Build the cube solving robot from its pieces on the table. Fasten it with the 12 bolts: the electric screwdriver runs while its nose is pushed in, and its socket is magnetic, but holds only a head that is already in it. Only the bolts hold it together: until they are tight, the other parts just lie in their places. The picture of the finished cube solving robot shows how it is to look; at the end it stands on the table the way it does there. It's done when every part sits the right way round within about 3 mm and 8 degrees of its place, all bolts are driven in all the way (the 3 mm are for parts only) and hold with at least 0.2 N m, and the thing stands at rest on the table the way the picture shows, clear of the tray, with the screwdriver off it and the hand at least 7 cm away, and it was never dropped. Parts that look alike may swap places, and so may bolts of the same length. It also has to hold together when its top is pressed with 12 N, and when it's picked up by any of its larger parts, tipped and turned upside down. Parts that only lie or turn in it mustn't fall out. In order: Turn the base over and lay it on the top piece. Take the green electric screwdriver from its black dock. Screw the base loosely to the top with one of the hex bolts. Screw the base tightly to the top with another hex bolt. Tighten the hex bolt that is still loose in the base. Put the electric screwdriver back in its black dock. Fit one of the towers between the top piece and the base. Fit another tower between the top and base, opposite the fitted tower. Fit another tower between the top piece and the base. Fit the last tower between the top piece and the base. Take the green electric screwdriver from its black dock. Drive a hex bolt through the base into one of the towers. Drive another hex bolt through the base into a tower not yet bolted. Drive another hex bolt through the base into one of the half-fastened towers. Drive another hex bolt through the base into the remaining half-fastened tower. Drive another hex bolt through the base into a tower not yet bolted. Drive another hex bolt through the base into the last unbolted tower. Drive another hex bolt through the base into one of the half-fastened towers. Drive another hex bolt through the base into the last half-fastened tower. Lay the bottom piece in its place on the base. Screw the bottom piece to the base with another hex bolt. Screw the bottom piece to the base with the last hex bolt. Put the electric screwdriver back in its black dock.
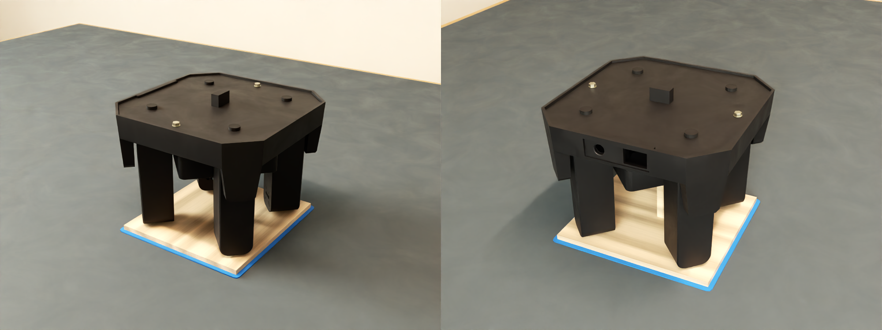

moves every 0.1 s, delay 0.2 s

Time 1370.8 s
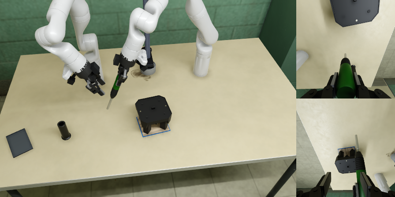C547 R450705454548587506487500599060e422608522 L466707468462592495514500401031e534620540

R505514513502491496500 L498506500499490502500
R506510507 L499502501
R505507503 L500500500500499501500
hold
hold
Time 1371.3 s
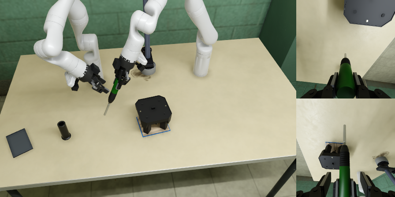C547 R451712463554582521464500593060e419609516 L464712468461590483538499407031e533619548

hold
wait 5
R500500500500499500500
hold
hold
hold
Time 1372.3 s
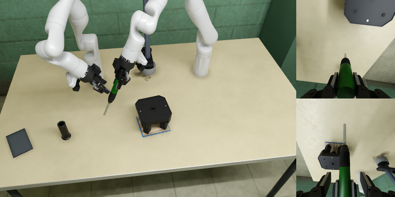C547 R452712464553582521463500593060e420609515 L464712468460590483538500407031e533619548

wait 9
R501502500
R503504501
R505507502
R506509503
R508513503
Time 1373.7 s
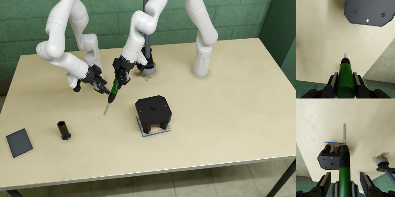C547 R453713464553582521463500593060e420610515 L464712468460590484538500407031e533619548

R510516502
R511517504
R511516504
R510513503499500499500
R509511502
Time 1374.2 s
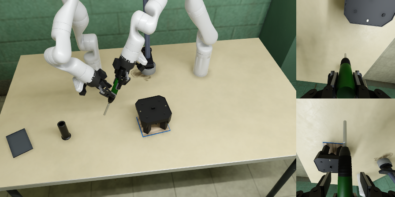C547 R458721466553582521463500593060e421610513 L464712468460590484538500407031e533619548

R506508502
R504505501
hold
hold
hold
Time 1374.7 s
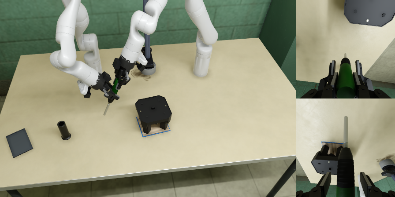C547 R461726467554581521463501593060e422611511 L464712468460590484538500407031e533619548

R500500500500501500460
R500500500500501500460
R500500500500500500460
R500500500500500500460
R500500500500500500490 L500500500
R500500500500500500490
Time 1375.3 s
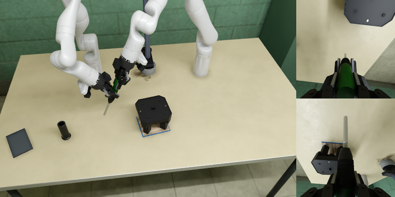C547 R461726467554581521463501593031e422611511 L464712468460590483538500407031e533619548

R500500500500500500490
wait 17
L500499500500500500519
hold
L500500500
R500499500
hold
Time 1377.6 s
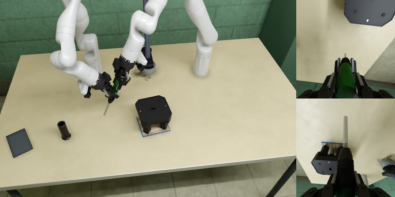C547 R461726467554581521464501593031e422611511 L464712468460590483538500407051e533619548

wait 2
L501498501
L502494501
L505487502
L508480504
L509476505
